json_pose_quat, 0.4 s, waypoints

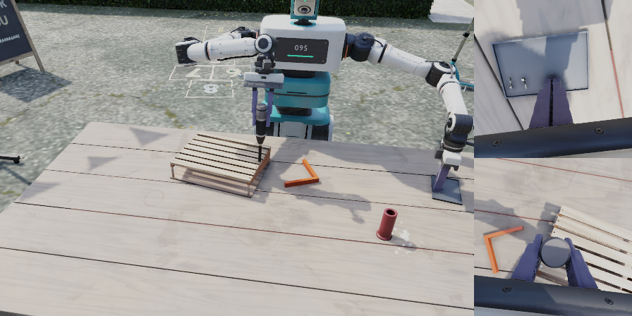R 476 -115 239, 35 0 -94, 0 -100 0, 36. L 446 528 15, 0 0 -100, 98 -18 0, 2. Base. Camera 1634 -20 875, -82 -13 -56, -15 99 0
{"right": {"position": [0.476, -0.115, 0.239], "rotation": [0.002, -0.984, -0.002, -0.180], "gripper": 0.036}, "left": {"position": [0.446, 0.528, 0.015], "rotation": [0.000, -0.769, -0.639, 0.000], "gripper": 0.002}, "base": [0.000, 0.000, 0.000]}

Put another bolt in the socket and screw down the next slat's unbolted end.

{"right": {"position": [0.476, -0.115, 0.234], "rotation": [0.002, -0.984, -0.002, -0.177], "gripper": 0.020}, "left": {"position": [0.445, 0.525, 0.034], "rotation": [-0.003, -0.773, -0.634, -0.001], "gripper": 0.000}}
